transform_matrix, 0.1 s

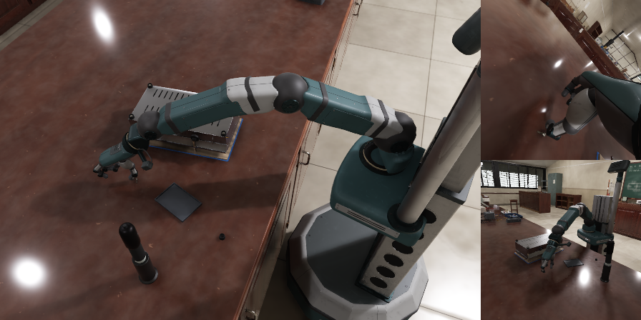R 692 462 21, 8 6 -99, 82 57 10, 38, tips 15 9 120, 15 80 115, 6 43 75. Base. Camera 13 847 944, 34 -53 -78, -84 -53 -1
matrix: -0.571 0.817 0.082 0.692 0.821 0.568 0.061 0.462 0.004 0.102 -0.995 0.021; gripper: 0.038; thumb: 0.015 0.009 0.120; index: 0.015 0.080 0.115; middle: 0.006 0.043 0.075
base: 0.000 0.000 0.000

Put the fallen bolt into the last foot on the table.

matrix: -0.530 0.847 0.045 0.683 0.847 0.527 0.073 0.453 0.038 0.077 -0.996 0.027; gripper: 0.026; thumb: 0.016 0.019 0.106; index: 0.016 0.072 0.107
